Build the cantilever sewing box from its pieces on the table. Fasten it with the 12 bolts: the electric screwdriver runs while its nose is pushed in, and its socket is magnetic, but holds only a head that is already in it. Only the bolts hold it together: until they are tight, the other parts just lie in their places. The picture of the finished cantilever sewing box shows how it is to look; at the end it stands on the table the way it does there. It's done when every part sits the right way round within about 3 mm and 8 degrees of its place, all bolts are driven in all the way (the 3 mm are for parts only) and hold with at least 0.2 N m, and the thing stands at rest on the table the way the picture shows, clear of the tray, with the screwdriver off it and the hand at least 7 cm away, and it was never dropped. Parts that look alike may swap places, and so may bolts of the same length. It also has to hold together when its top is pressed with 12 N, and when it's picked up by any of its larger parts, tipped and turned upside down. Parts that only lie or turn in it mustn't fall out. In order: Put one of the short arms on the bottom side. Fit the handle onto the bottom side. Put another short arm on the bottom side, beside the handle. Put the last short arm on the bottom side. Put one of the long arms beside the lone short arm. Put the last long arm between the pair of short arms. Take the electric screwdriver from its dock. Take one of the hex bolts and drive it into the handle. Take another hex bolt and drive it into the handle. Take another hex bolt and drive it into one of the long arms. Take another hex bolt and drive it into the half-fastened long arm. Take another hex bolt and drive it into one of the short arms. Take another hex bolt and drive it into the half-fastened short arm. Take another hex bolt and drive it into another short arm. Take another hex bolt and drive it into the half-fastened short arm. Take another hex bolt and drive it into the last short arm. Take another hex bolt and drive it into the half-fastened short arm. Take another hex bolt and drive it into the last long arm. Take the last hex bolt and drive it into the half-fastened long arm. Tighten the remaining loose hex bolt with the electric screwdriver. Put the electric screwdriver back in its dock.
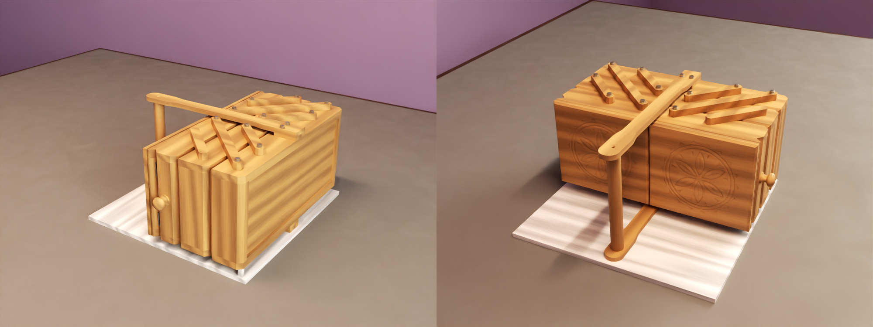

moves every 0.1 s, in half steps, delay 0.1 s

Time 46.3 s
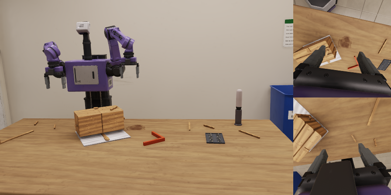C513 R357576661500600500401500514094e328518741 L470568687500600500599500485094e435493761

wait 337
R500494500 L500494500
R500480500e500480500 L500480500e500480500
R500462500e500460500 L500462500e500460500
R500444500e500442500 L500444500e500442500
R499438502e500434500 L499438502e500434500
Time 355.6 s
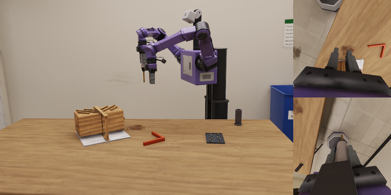C513 R492551764501600500457500590036e528499839 L506579688499600500518501402024e582498663

R494502490500496500500 B534500500
B543500500
R494500499 B551500500
B557500500
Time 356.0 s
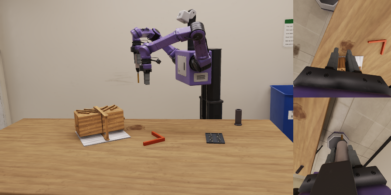C513 R478551758500600500455500589036e513499835 L494579684499600500519501402024e571498659

B562500500
B566500500
B568500500
B569500500
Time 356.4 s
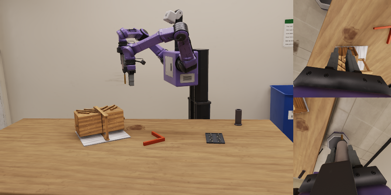C513 R449551752500600500455500589036e480499828 L465579678499600500519501402024e537498653

B569500500
L502498501 B567500500
B563500500
B558500500
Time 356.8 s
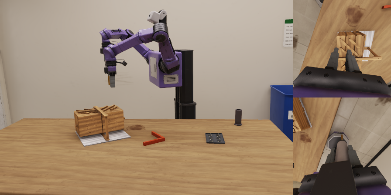C513 R423552747501600500455500589036e458499824 L439579672499600500519501402024e516498648

B552500500
B544500500
B536500500
B527500500
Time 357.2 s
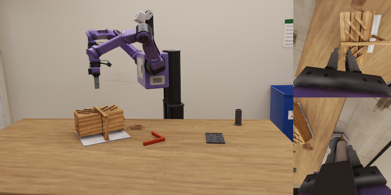C513 R398552742501600500455500589036e433499818 L414579667500600501519501402024e490498643

B518500500
hold
R507494499 L508496498 B501500505
R509494491499498502500 L514496492499496502500 B499500513
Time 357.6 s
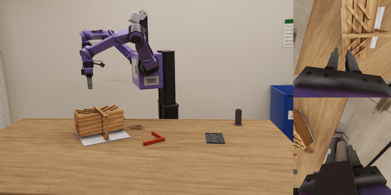C513 R392552741501600500455500589036e428499817 L408579666500600501519501402024e486498642

R508496477500496500500 L521498482499494502500 B500500524
R504498463500492500500 L525502471500492500500 B500500534
R504500455502490501500 L532502463500490500500 B500500543
R512498454502488501500 L539500462500488500500 B500500551
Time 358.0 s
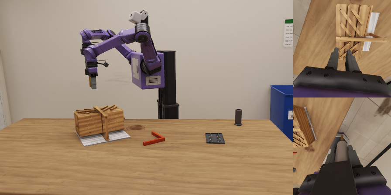C513 R395552729501600500446501584036e422499805 L419579656499600500530500405024e501499639

R517496457500488500500 L543498467500488500500 B500500559
R519494460500490500500 L542498473500490500500e542510486 B500500566
R517496464500490500500 L539500478500490500500e541522479 B500500571
R515498469499492502500 L535500483500492500500e544544465 B500500575
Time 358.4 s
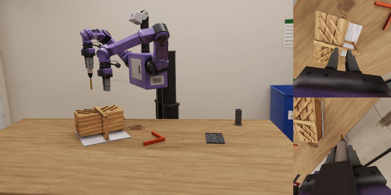C513 R404551702501600500427500568036e415499781 L445579637499600500553501415024e530500639

R513498475499492502500 L531500485500492500500e543558460 B500500579
R515496481 L526500489e537560461 B500500581
R514496487500496500500 L522500494e529550472 B500500581
L514498499498498499500 B500500580
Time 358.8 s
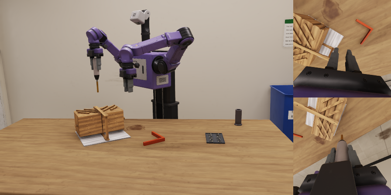C513 R420551678500600500412500548036e413500762 L475579625499600500572501430024e557507641

L505498503 B500500578
R497496505 L496498503 B500500575
R493496508498502499500 L489498503501502498500e481478506 B500500570
R487496511498504499500 L483500502501504498500e469462510 B500500565
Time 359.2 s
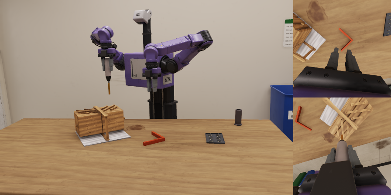C513 R441551658500600501403500526036e415500738 L507579621499600499586500450024e584510654

R482498513500506500500 L475500500500506500500e458454509 B500500558
R475498516500506500500 L469500499500506500500 B500500550
R469498519500508500500e476500519 L461498497500508500500e454464497 B500500540
R464498519500510500500 L455498496500510500500 B500500531
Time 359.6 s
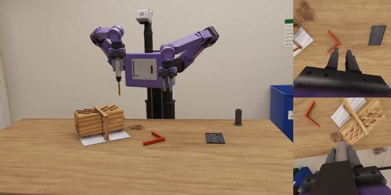C513 R456551649500600500401500511036e417499724 L528579622499600499593500463024e595504669

R461498522500510500500 L450498495500510500500 B500500522
R456498522500510500500 L446498495500512500500 B500500512
R456496522500512500500 L447498494500512500500e453484481
R459496521500512500500 L450500495499510502500
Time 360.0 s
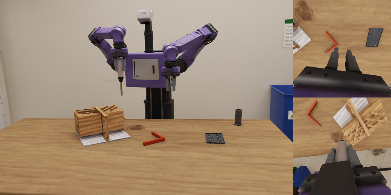C513 R458552649500600500400500509036e414499721 L530579623500600500594500465024e593501673

R469496519 L459500496499508502500
R479498514500506500500 L473500499
R492498507
hold
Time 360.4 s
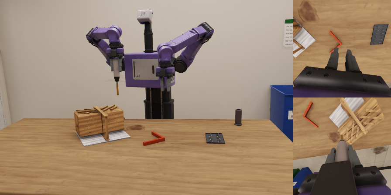C513 R452552652500600500401500515036e410499725 L522579622499600500592500460024e586499670

hold
hold
hold
hold
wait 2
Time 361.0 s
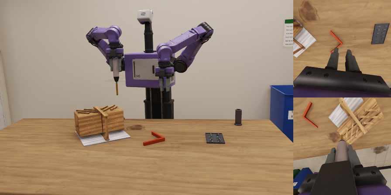C513 R452551652500600500401500515036e410499725 L522579622499600499592501460024e586499670

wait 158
L500500500500500500485
L508506498500504500500
L519516494500510500500
L540534485500520500500
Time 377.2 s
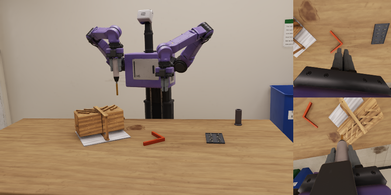C513 R452551652500600500401500515036e410499725 L522579621499600500591501459007e587499670

L563554477500532500500
L582568472500542500500e567564486
L592576469499548502500
L595580468499550502500
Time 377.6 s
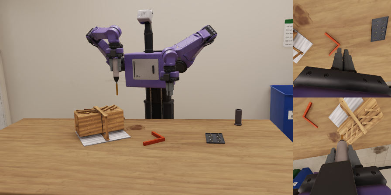C513 R451552652500600500401500515036e410499725 L530586618499600500584501446007e593505668

L595582468498550499500
L596584466498550499500e562584500
L594582465498548499500
L595582463498548499500
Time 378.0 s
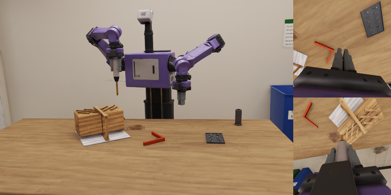C513 R452551652500600500401500515036e410499725 L546599613498600500566501425007e605518667

L598582462498550499500
L597584464498550499500e540580510
L599582465500550500500
L598582467500550500500
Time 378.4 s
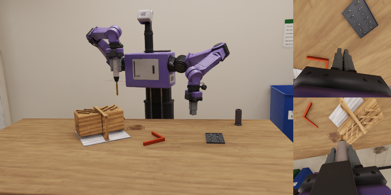C513 R452551652500600500401500515036e410499725 L562614606497600500540501408007e614534669

L597580464498550499500
L595580463498550499500
L594580462497548501500
L584570468497542501500
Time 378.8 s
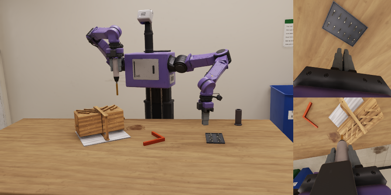C513 R452551652500600500401500515036e410499725 L576626601497600501517502401007e615540669

L566556475497534501500
L544536483498522499500
L522518489498512499500
hold
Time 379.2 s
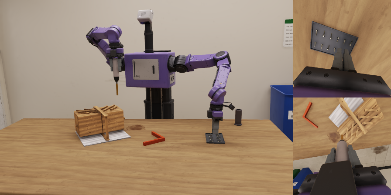C513 R452551652500600500401500515036e410499725 L588636597497600502495501400007e614542666

hold
hold
hold
hold
hold
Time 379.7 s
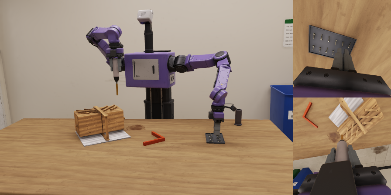C513 R452552652500600500401500515036e410499725 L589637596497600501494501400007e613542666

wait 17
L502504501500500504500
L502514501499500513500
L504524502501500523500
L504530502501500528500
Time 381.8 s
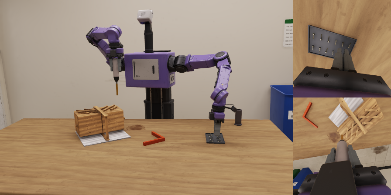C513 R452551652500600500401500515036e410499725 L589638596494600501494501400007e614543667

L504528500500500525500
L502524501
L502518501500500509500
hold
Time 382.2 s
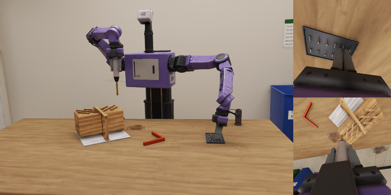C513 R452551652500600500401500515036e410499725 L589643596481598501494500400007e614546667

hold
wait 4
L499500502
L497502501
L497504501
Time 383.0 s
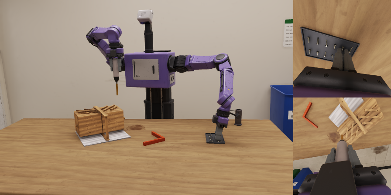C513 R452552652500600500401500515036e410499725 L589644597480598502494500400007e614546666

L497510501
L499512502
hold
hold
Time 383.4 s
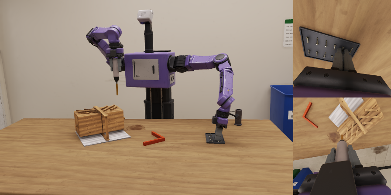C513 R452552652500600500401500515036e410499725 L589645597480598502494500400007e613546666

L502502501500500500503
L500502500500500500503
hold
L500502500500500500497
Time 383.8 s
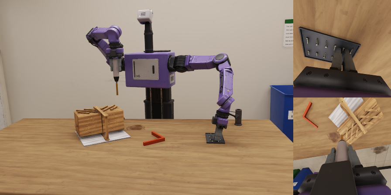C513 R452551652500600500401500515036e410499725 L589645597480598501494500400010e613546666

hold
L502502501
L504502502
L504502500500500496500
L506502501499500490500
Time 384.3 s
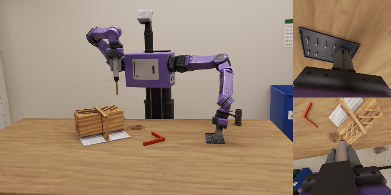C513 R452551652500600500401500515036e410499725 L589645597480598501494500400004e613546666

L506504501499500481500
L504504500497500476500
L502504501498500474500
L502504501500500479500
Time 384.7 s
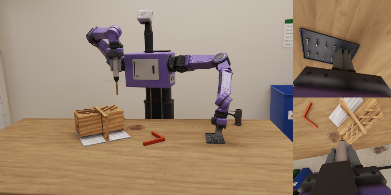C513 R452551652500600500401500515036e410499725 L590645597488599501494500400004e612545665

L502504501501500487500
hold
hold
hold
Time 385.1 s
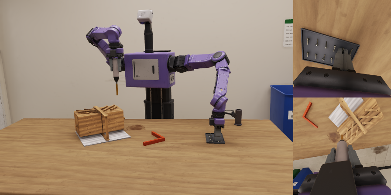C513 R451551652500600500401500515036e410499725 L590646597498600500494500400004e610542662

hold
L502502501500500500495
hold
hold
hold
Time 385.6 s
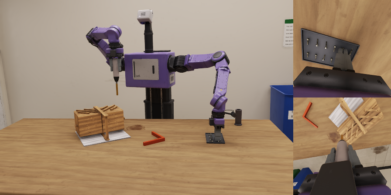C513 R452551652500600500401500515036e410499725 L590646597498600500494500400002e610542662

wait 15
L500500500
L499490502
L495478502502498501500e510500510
L476462510509490496500
L452450517519478490500
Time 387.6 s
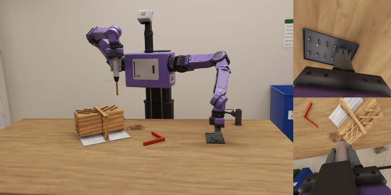C513 R452551652500600500401500515036e410499725 L590644597498600501495501400002e611542663

L423448528530464482500
L397450535539454478500
L380456544546446475500
L371458548548442474500
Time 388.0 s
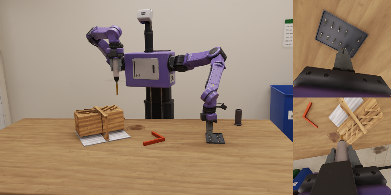C513 R452552652500600500401500515036e410498725 L575635602506598520519519404002e599534654

L367458551551442473500
L366458550551442473500e370502447
L364458549551442473500
L362458548551442473500
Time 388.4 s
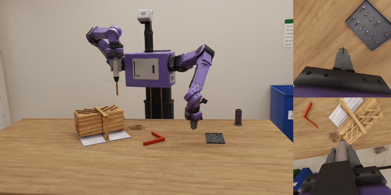C513 R452552652500600500401500515036e410498725 L557630608509589545548536420002e583531647

L360458547551440473500
L357458545550440475500
L357456545550440475500
L356456542552442476500
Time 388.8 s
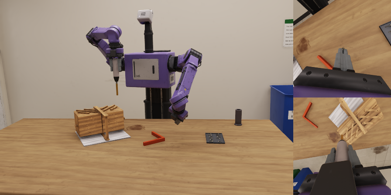C513 R452551652500600500401500515036e410499725 L533622616501569572578544456002e561537641

L356456542552442476500
L356458542553442474500
L357456540551440473500
L358454539551440473500
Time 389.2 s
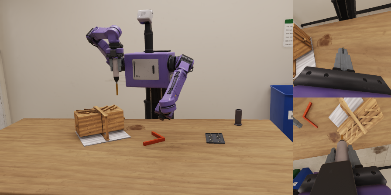C513 R452552652500600500401500515036e410499725 L510615623484548586592538496002e550545640

R503490499 L357454536551440473500
R508484493 L355454535551440473500
R523486474 L356454530550440475500
R539496453 L359456528550442475500
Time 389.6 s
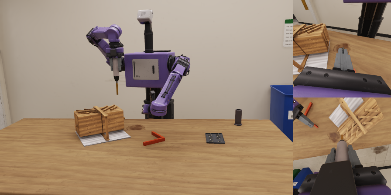C513 R453550650500600500401500515036e412498724 L487608629461528588592520534002e546548641

R556510431 L383464522541450479500
R566520417e574530424 L410472515532460483500
R569528415 L445484509519474490500
R568530421
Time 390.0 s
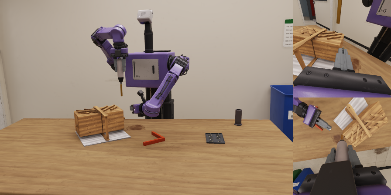C513 R461552640500600501401500515036e420500716 L472603632445517582583503556002e545546641

R551528441 L488496500
R534524464
R517516482
hold
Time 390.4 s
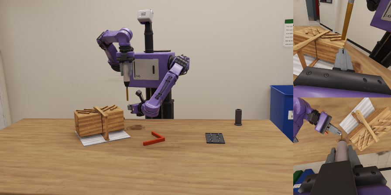C513 R469557631500600500401500515036e431506707 L470603632442516580581500559002e545546641

hold
hold
hold
hold
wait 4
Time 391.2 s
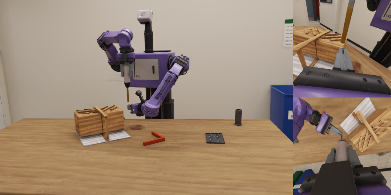C513 R469557630500600500401500515036e432507706 L470603632442516580581500559002e545546641

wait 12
R501500503
R503504506
R503508506
R503510506
R500512504
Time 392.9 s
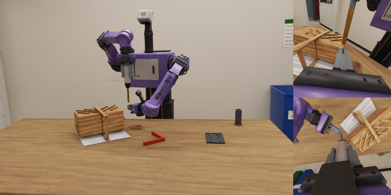C513 R469559631500600500401500515036e431507706 L470603632442516580581500559002e545546641

R501514503 L499498502
R499514502
R500512500
R500510500
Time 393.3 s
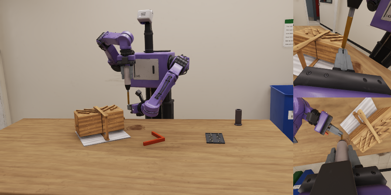C513 R469561631500600500401500515036e431507706 L469603632442516580581500559002e544545641

hold
R501504503 L500496500502500501500
hold
hold
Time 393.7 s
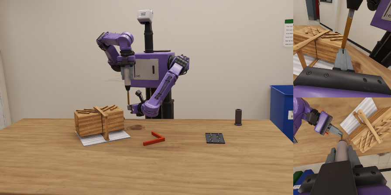C513 R469562631500600500401500515036e430507706 L469603632442516580581500559002e544546641

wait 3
R502502501
R504502502
R505500503
hold
hold
